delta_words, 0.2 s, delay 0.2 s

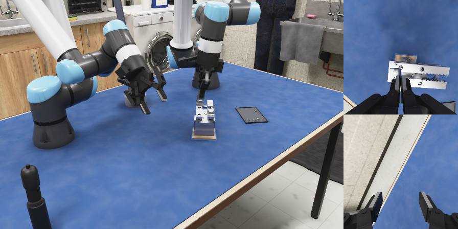R -58 366 838, 45 63 -63, -74 66 14, 62. L 101 404 1016, -14 99 4, -1 -4 100, 2. Camera 592, -1 44 90, 100 1 0

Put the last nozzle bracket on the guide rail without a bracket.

R left 36 up 6 near 39 tipnear 1 ccw 6 tipleft 15 L left 8 down 22 away 3 tipnear 2 cw 6 tipright 7 close 2
